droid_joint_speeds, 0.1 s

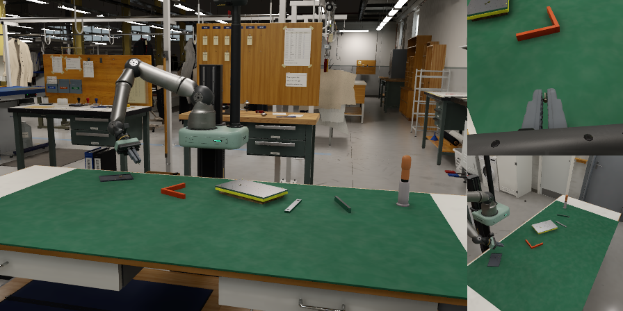R joints 90 64 41 116 17 38 50, 386 -199 92, 43 69 -58, 83 -55 -4, 6. Torso joints 574. Base. Camera 2292 728 532, -95 -24 -20, -24 97 1

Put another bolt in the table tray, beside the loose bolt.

[-0.45, -0.41, 0.03, 0.58, 0.24, -0.77, 0.36, 1.00, -0.001, 0.000, 0.000, 0.00]
